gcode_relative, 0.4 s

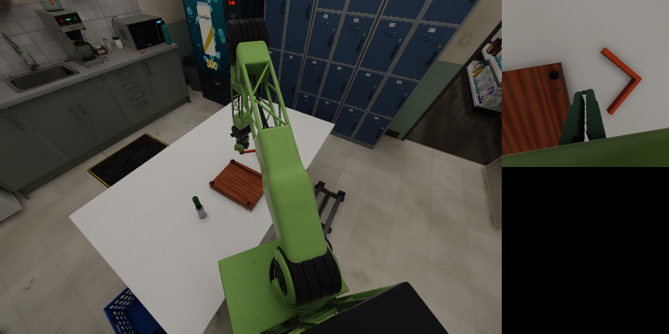R 834 -52 98, 19 -2 -98, 68 -72 14, 6. Base. Head -19 50. Camera 12 169 964, 61 -21 -77, -33 -94 0

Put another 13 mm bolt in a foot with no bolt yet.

G91 G1 X-47.3 Y80.8 Z3.7 A5.6 B-4.2 C4.6 S0.0
